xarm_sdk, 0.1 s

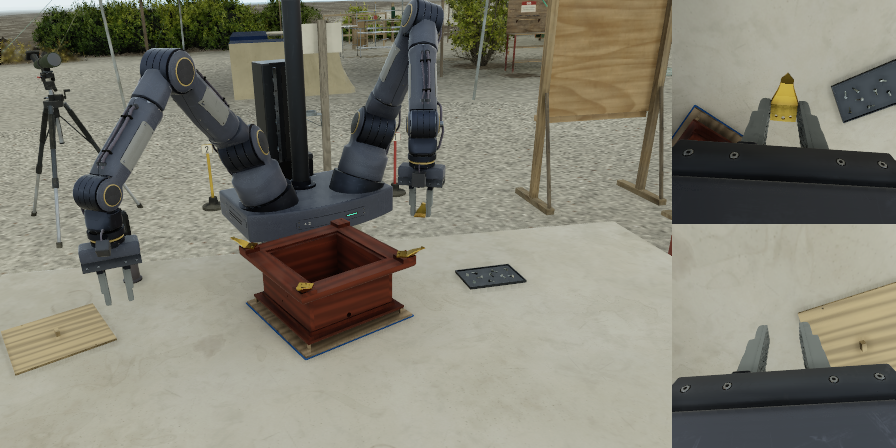R 358 -593 110, 0 0 -100, -9 -100 0, 32. L 381 148 154, 0 0 -100, 73 68 0, 28. Base. Camera 1470 -656 659, -83 42 -37, 47 88 -3
right.set_servo_cartesian([357.9, -592.9, 110.3, -179.9, -0.3, -5.1])
right.set_gripper_position(249)
left.set_servo_cartesian([381.5, 147.7, 154.2, -180.0, -0.1, 133.0])
left.set_gripper_position(219)
base.move(0.0, 0.0, 0.0)

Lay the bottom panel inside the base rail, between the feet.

right.set_servo_cartesian([328.9, -629.7, 96.1, -179.8, -0.2, -1.6])
left.set_servo_cartesian([372.9, 100.5, 167.8, -180.0, -0.2, 135.0])
left.set_gripper_position(0)
